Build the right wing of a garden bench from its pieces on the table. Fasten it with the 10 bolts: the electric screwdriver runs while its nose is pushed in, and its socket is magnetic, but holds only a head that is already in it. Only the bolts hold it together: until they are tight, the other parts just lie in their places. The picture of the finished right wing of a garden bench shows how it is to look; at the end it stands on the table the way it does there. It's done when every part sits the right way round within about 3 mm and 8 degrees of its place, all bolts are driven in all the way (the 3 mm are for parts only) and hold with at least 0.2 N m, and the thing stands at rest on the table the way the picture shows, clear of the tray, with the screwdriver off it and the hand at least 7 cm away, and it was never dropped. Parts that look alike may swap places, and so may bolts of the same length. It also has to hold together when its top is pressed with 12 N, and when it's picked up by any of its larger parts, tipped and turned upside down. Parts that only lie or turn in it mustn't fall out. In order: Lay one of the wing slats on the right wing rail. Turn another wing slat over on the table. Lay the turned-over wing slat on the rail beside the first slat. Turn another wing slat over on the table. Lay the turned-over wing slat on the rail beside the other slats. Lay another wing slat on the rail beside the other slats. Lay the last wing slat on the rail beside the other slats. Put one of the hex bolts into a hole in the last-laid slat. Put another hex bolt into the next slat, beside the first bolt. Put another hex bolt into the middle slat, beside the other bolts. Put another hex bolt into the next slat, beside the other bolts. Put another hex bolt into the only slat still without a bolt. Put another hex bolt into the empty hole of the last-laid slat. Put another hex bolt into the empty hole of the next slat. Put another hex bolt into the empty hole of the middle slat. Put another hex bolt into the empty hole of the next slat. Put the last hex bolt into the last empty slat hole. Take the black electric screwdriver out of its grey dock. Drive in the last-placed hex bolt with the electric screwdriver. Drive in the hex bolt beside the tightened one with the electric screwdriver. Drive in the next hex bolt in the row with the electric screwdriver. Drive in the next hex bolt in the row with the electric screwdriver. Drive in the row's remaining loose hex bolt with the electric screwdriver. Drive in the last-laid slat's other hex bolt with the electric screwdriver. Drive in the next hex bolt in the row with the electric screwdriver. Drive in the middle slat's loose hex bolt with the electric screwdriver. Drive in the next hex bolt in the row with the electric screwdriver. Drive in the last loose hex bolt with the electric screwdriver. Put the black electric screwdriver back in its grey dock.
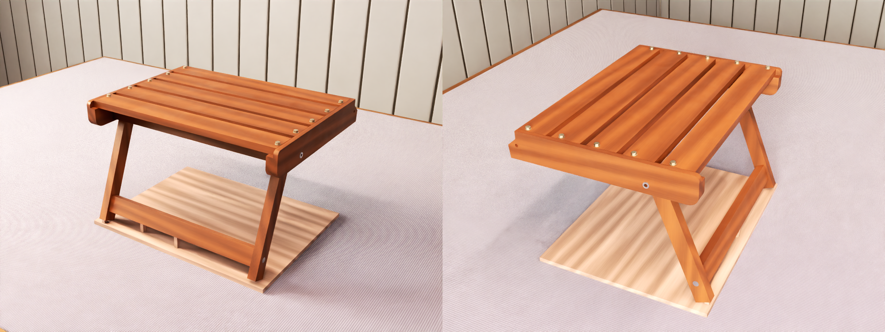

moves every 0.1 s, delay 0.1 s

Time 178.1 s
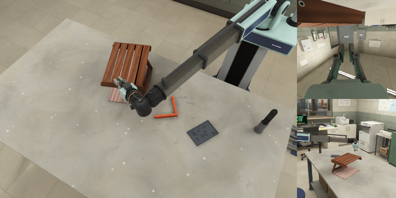C557 R463731423445524580418500443012e510715395

B499531500
B500515500
hold
hold
hold
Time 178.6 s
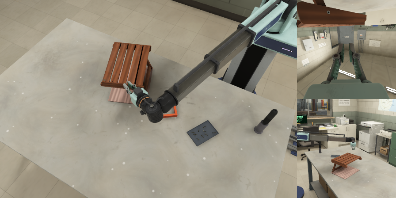C557 R472731418445524580418500443012e523715388

hold
hold
hold
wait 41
R502501500499500500500
R508503499496501501500
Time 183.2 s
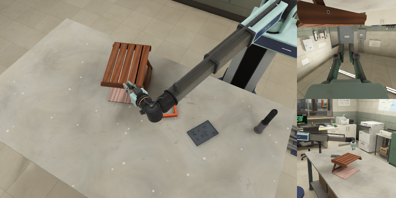C557 R472731418445524580418500443012e523715388

R517507497491502502500
R530513494484503504500
R541519492478505505500
R550523490474507506500
R554525489472509506500
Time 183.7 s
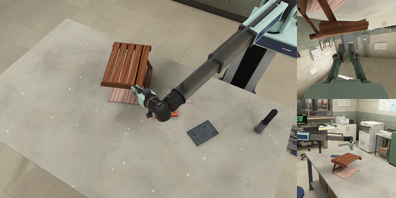C557 R484737415447537576416484449012e531713388

R557524488471511505500
R556523489471512505500
R555523488472514504500
R553525487473515504500
R553526487473516503500
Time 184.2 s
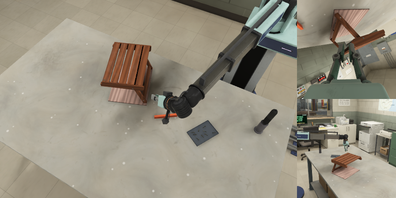C557 R509747410455564562411460477012e550709391

R554527488473517502500
R554526489474518501500
R553525490474519500500
R554524488475519499500
R555524488476520498500
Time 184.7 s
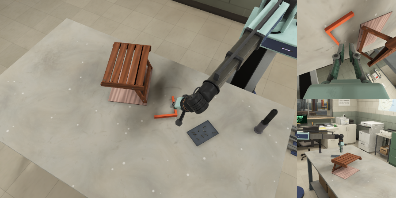C557 R533759404468585543412457520012e567708397

R554525488477521497500
R553526488478521495500
R552527489478521494500
R551528489479521493500
R549529489480521493500
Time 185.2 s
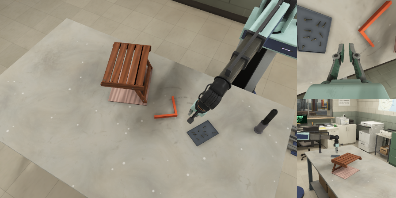C557 R558770399484597519423475559012e582711406

R546530489483520492500
R539530491486516493500
R531529494490512494500
R519525497493507496500
R509519498
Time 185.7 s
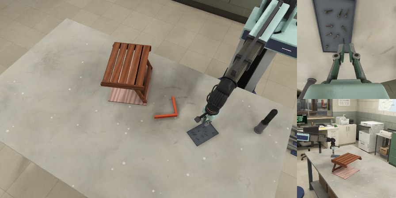C557 R576783395496600500441498581012e593720414

R502511499
hold
R500501500500500500500
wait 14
R500503500
R500507501
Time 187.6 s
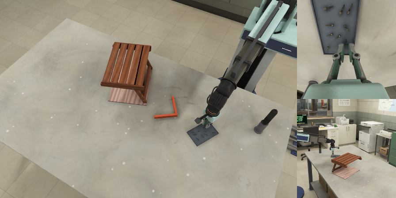C557 R577787394497600498442500582012e594725415

R500509501
R501508500
R501505499
hold
hold
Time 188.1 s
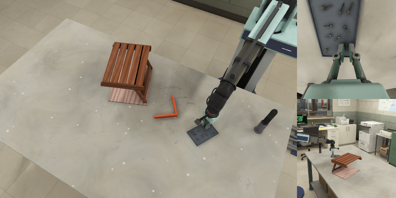C557 R577790395497600498442500582012e594727415

R500500500500500500497
hold
hold
hold
R499500500500500500491
hold
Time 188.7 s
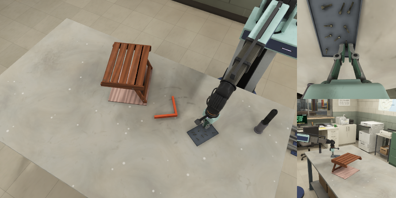C557 R577790394497600498442500582008e594727415

hold
hold
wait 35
R500493500
R498484501501499501500
R486474503504495502500
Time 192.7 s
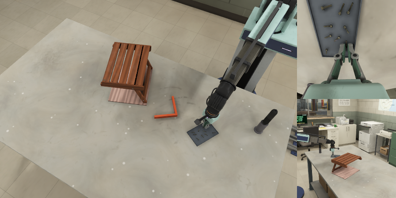C557 R577790394497600498442500582006e594727415

R472468507508491504500
R457467509512486506500
R449468511515483507500
R445471511517481507500
R444474511518481507500
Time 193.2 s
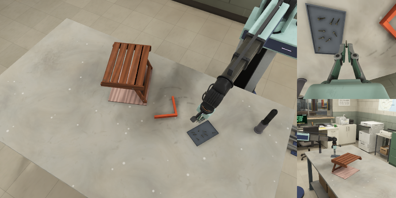C557 R564776397490599509431486571006e586716411

R444475510518481506500
R443476510519481505500
R442476511520482504500
R443475512520482503500
R444474512521483503500
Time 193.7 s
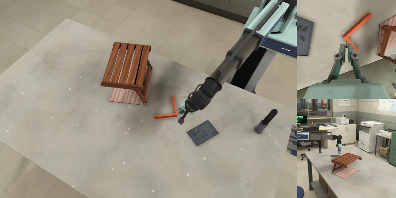C557 R538765402476592531416464540006e569710403

R443473513521483502500
R443473514522484501500
R443473515522484500500
R443473517522485500500
R444474518523486499500
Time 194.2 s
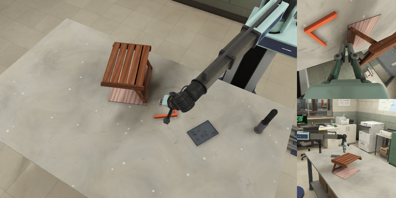C557 R513753408463578551410456503006e551707397

R444476519523487498500
R445478520524487497500
R444480522524488497500
R444481523525489497500
R443483523525490496500
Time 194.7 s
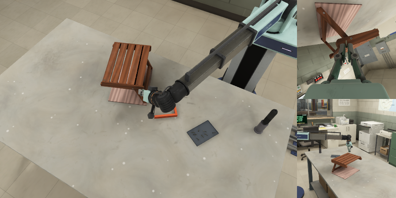C557 R487743417453558566412464469006e533708396

R442485524525491495500
R443488524525492495500
R446490523524493495500
R454496520521494496500
R463502517517496496500
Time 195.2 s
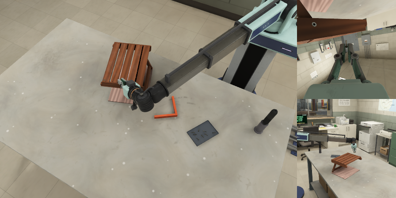C557 R461736428446534577416487447006e512714399

R477508511511498498500
R489510505506499499500
R497509502
hold
hold
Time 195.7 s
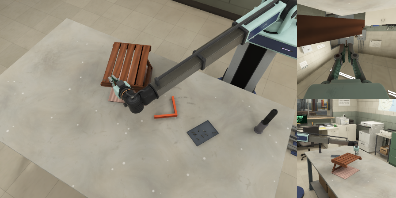C557 R451739433444523580418499443006e503722402

hold
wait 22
R500501500
R501503501
R501504501
R501504500
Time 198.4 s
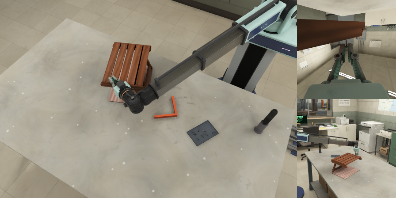C557 R451740433444523580418499443006e503723402

hold
R501502500
R501502500
hold
hold
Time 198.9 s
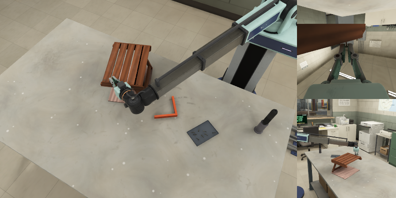C557 R451741433444523580418499443006e504724402

R500502500
R500503501
R500504501
hold
hold
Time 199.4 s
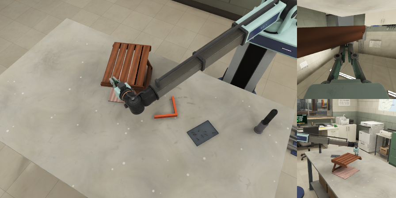C557 R451742433444523580418499443006e504725402

R500501500
hold
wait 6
R500500501500500500514
R500500501500500500506
hold
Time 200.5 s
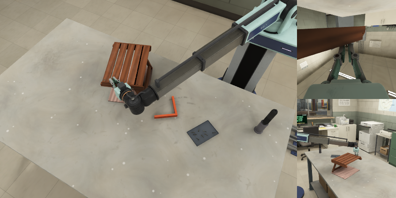C557 R452743434444523580418499443019e504726402

hold
hold
hold
hold
hold
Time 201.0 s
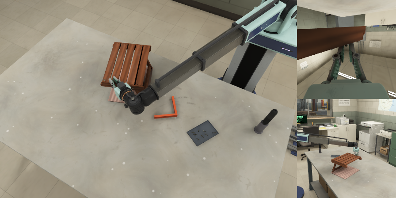C557 R451743434444523580418499443012e504726402

hold
hold
hold
hold
hold
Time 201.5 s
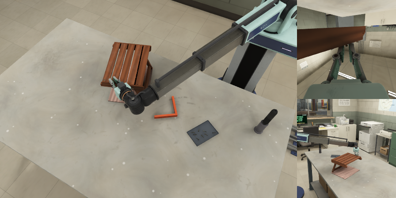C557 R451743434444523580418499443012e504726402

hold
hold
hold
hold
hold
